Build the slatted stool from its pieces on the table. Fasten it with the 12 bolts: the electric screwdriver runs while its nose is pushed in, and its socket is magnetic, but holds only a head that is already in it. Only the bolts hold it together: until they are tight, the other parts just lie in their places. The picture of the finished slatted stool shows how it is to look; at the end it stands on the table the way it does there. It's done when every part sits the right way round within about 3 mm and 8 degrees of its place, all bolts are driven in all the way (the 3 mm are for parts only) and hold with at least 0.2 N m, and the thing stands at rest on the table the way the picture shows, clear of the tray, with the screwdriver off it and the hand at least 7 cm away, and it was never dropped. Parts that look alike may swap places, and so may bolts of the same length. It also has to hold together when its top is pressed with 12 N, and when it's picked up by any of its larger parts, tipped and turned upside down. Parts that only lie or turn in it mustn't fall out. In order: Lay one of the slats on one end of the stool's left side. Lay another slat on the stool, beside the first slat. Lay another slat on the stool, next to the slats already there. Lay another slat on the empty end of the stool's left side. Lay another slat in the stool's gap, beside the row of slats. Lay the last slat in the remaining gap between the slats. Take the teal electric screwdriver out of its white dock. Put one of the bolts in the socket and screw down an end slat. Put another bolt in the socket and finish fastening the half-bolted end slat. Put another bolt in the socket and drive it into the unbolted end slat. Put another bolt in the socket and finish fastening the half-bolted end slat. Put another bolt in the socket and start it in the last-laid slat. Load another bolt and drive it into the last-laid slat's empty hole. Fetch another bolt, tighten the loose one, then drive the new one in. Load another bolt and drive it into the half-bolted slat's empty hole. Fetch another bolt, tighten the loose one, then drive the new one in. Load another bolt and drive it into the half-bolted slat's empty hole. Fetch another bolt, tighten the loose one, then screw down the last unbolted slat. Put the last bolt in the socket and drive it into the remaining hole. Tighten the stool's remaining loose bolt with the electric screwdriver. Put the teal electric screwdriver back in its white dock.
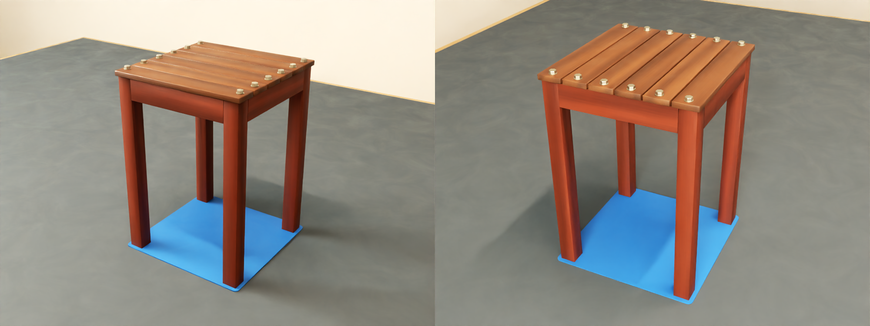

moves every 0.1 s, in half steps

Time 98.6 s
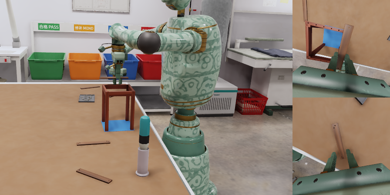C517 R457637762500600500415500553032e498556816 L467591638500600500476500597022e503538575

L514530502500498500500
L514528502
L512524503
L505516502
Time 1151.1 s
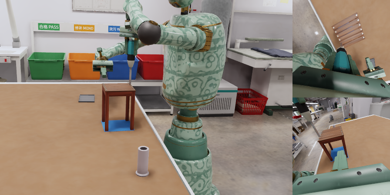C517 R447597666519534408402500479000e476567777 L482561635500600500409500543034e503528569

L499498506
L498498504
L499498497
L501498498
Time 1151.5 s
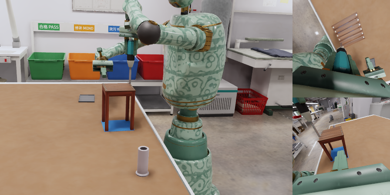C517 R447597666519534408402500479000e476567777 L482561635501600500409501543034e502528569

L504498502
hold
L497498501
L498498499
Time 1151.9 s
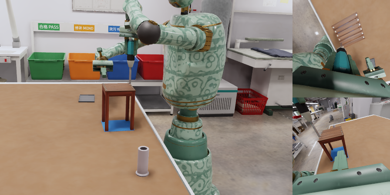C517 R447597666519534408402500479000e476567777 L482561635501600499410501543034e502528570

L503498497
hold
L502498501
hold
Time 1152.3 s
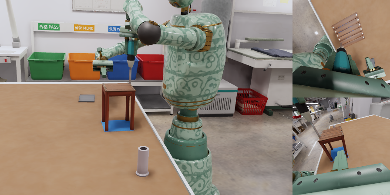C517 R447597666519534408402500479000e476567777 L482561635500600500409500543034e502528569

hold
L500498500
hold
hold
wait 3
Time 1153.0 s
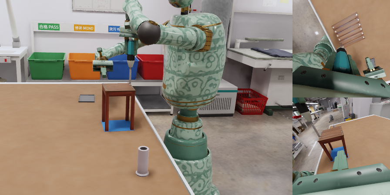C517 R447597666519534408402500479000e476567777 L482561635500600500409501543034e502528569

hold
L500502500
L500504500
L500508500
L503508499
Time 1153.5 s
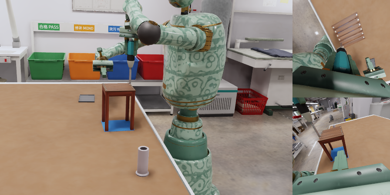C517 R447597666519534408402500479000e476567777 L482561635500600499409501543034e502529569

L501508498
hold
hold
hold
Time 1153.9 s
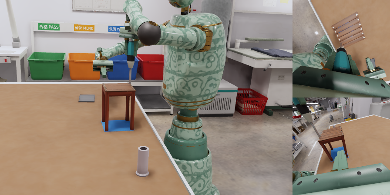C517 R447597667519534408402500479000e476567777 L482562635500600500409500543034e502529569

hold
hold
L500506500
hold
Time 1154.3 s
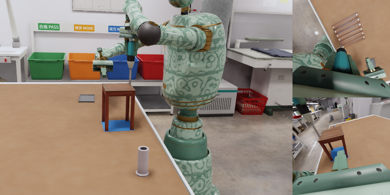C517 R447597666519534408402500479000e476567777 L482562635500600500409500542034e502529569

L500506500
L500506500
hold
L500506500
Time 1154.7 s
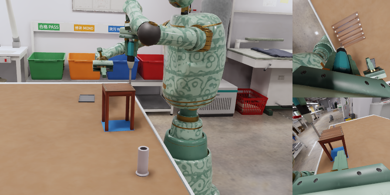C517 R447597666519534408402500479000e476567777 L482562635500600499409500542034e502529569

L500506500
hold
L500506500
hold
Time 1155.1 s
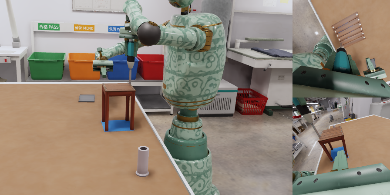C517 R447597666519534408402500479000e476567777 L482562635500600499409501542034e502529569

L500506500
hold
hold
L500506500
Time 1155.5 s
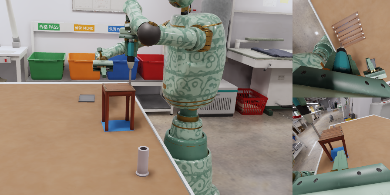C517 R447597666519534408402500479000e476567777 L482562635500600499409501542034e502529569

hold
hold
L500506500
hold
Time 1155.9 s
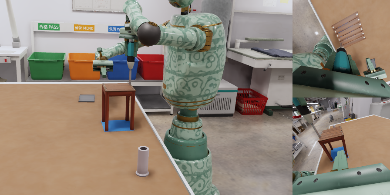C517 R447597666519534408402500479000e476567777 L482563635500600499409501542034e502529569

hold
L500506500
hold
hold
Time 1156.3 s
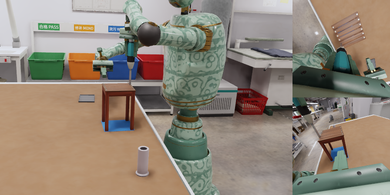C517 R447597666519534408402500479000e476567777 L482563635500600499409501542034e502529569

hold
hold
hold
hold
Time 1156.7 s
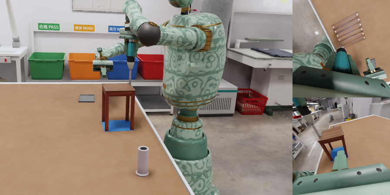C517 R447597666519534408402500479000e476567777 L482563635500600499409501542034e502530569

hold
hold
hold
hold
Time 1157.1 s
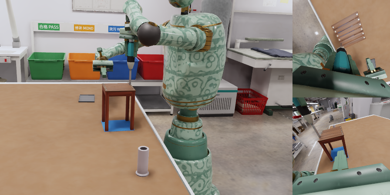C517 R447597666519534408402500479000e476567777 L482563635500600499409501542034e502530569

hold
hold
hold
hold
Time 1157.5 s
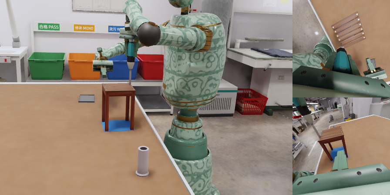C517 R447597666519534408402500479000e476567777 L482563635500600499409501542034e502530569

hold
hold
hold
hold
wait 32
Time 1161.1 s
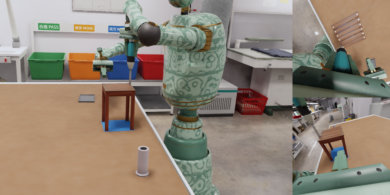C517 R447597666519534408402500479000e476567777 L482563635500600499409501543034e502530569

R501496498
R502484495502502501500
R509468484504504500500 L500502500
R521458468508508501500
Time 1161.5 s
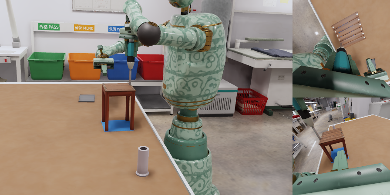C517 R448592664517536408402500482000e475565777 L482563635500600499409501542034e502529569

R532460449510510502500 L500502500
R542474431513512501500 L501500498
R547488420513512501500e454434446
R550498419511512500500
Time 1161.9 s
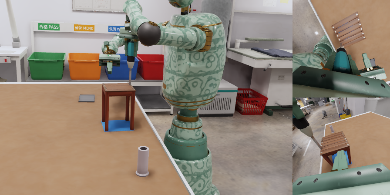C517 R457588649509544411401500490000e467554771 L482562635500600500409500542034e502529569

R549506426511512500500e460448427
R544520436509510500500 L500502500
R533532447507508499500
R519534463504506500500
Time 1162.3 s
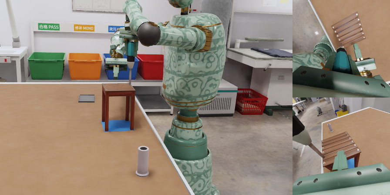C517 R465593637504549413400500496000e462551757 L482562635500600500409501542034e502529569

R509532480
R502522495
R502512501
hold
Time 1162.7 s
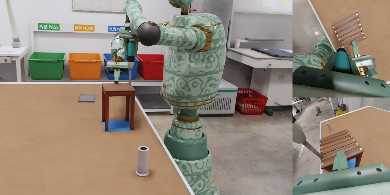C517 R466596635503549413400500497000e462556754 L482562635500600499409501543034e502529569

hold
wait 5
L500500500
L498496499
L498484499
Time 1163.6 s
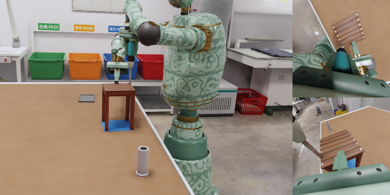C517 R466596635503549413400500497000e462556754 L482562635501600500410501543034e502529569

L498474499
L488466497
L474468495
L450474489
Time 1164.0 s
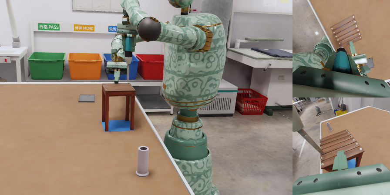C517 R466596635503549413400500497000e462556754 L478556634500600499410501543034e502525570

L434482481502500501500
L427488478
L424490479
L425492482
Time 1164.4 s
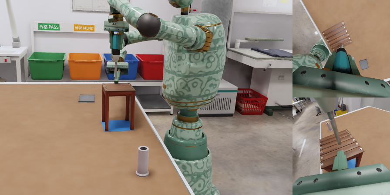C517 R466596635503549413400500497000e462556754 L463554630501600500409501542034e502521572

R501504503 L429494483
L442496487
L460496491e489502515
L480496495
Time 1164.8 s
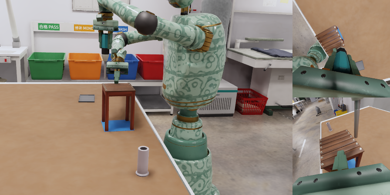C517 R466596635503549413400500497000e462556755 L452554627500600500409500542034e499519576

L494496499
hold
hold
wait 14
L502504501
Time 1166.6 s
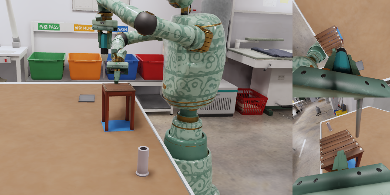C517 R466596635503549413400500497000e462556755 L451553627500600500409500542034e499520576

L500512500
L500520500
L500524500
L500522500
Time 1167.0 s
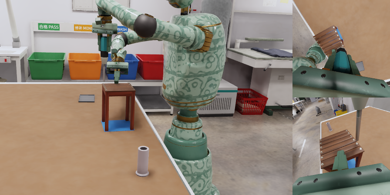C517 R466596635503549413400500497000e462556755 L451558627500600500409500543034e498523576

L501518498
L503510499
hold
hold
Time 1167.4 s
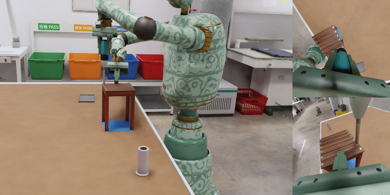C517 R466596635503549413400500497000e462556755 L451561627500600500409500542034e498525575

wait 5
L500498500
L500500500
L500502500
L500502500
L500502500
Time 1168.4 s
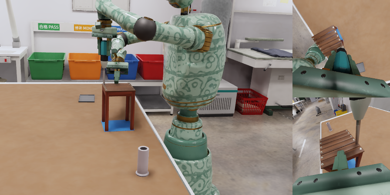C517 R466596635503549413400500497000e462556755 L451562627500600500409500543034e498525575

hold
L500504500
hold
L499506497
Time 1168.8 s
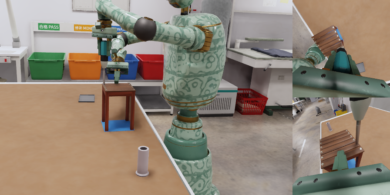C517 R466596635503549413400500497000e462556755 L451562627500600500409500543034e498525575

L498504499
L498504499
L500504500
hold
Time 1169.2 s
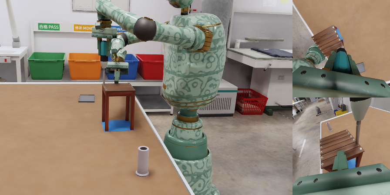C517 R466596635503549413400500497000e462556755 L451562627500600500409500542034e498525575

L502502501
hold
L500498500
L498496499
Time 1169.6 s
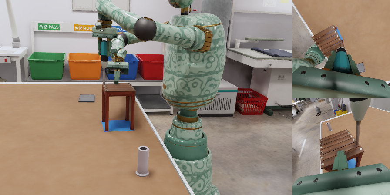C517 R466596635503549413400500497000e462556755 L451562627500600500409500542034e498525575

hold
hold
hold
hold
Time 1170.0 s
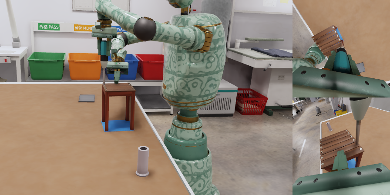C517 R466596635503549413400500497000e462556755 L451562627501600500409500543034e498525575

hold
hold
hold
hold
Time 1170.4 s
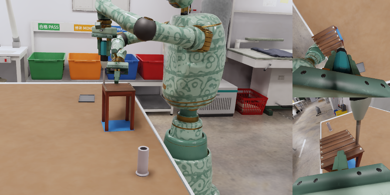C517 R466596635503549413400500497000e462556755 L451562627501600500409500543034e498525575

L500500500
L501504498
L501506498
L500510500
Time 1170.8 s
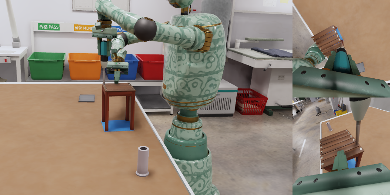C517 R466596635503549413400500497000e462556755 L451562627500600501409500543034e498526575

L500510500
hold
hold
hold
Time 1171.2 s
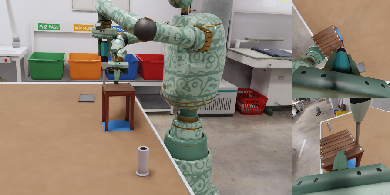C517 R466596635503549413400500497000e462556755 L451563627500600500409500542034e498526575

hold
hold
L500506500
hold
